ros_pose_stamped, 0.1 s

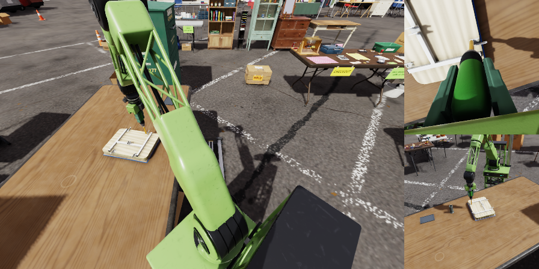R 814 -108 166, -1 0 -100, 56 -83 0, 33. Base. Camera -2 138 790, 51 -49 -71, -70 -72 0
pose: {position: {x: 0.8141, y: -0.1084, z: 0.1658}, orientation: {x: -0.956, y: -0.294, z: 0.002, w: 0.001}}
gripper: {position: 0.0328}
base: {forward: 0.0000, left: 0.0000, turn_left: 0.000}

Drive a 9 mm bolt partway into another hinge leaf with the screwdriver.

pose: {position: {x: 0.8154, y: -0.1083, z: 0.1621}, orientation: {x: -0.956, y: -0.294, z: -0.001, w: 0.002}}
gripper: {position: 0.0004}
